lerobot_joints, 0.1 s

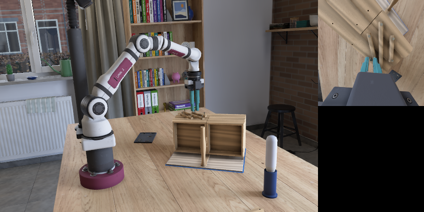R joints -19 39 71 -24 83 80, 458 157 193, 0 0 -100, -100 -9 0, 12. Camera -18 -1036 523, 24 94 -23, 96 -26 -6
{"j1.pos": -19.0, "j2.pos": 38.9, "j3.pos": 71.3, "j4.pos": -23.8, "j5.pos": 82.8, "j6.pos": 80.0, "grip.pos": 16}

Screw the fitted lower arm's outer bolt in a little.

{"j1.pos": -19.0, "j2.pos": 38.9, "j3.pos": 71.3, "j4.pos": -23.8, "j5.pos": 82.7, "j6.pos": 79.8, "grip.pos": 8}
